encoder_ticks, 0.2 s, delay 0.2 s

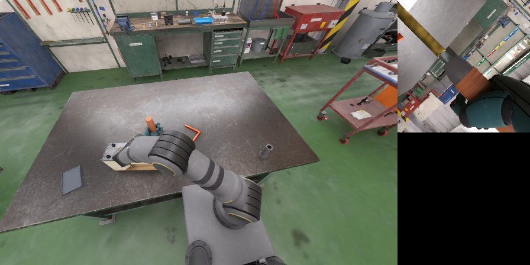R joints -59 43 0 91 -80 92 46, 439 227 1047, 23 -97 -8, 97 23 -5, 0, tips 30 55 86, 16 30 60, 5 29 59. Torso joints 586. Base. Camera 11 145 1550, 58 -12 -80, -20 -98 0
1379,2542,2044,3085,1137,3090,2566,0,30,55,86,16,30,60,5,29,59,586,0,0,2048

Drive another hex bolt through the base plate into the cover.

1378,2547,2043,3085,1136,3091,2565,0,28,58,84,19,38,45,5,39,47,586,0,0,2048
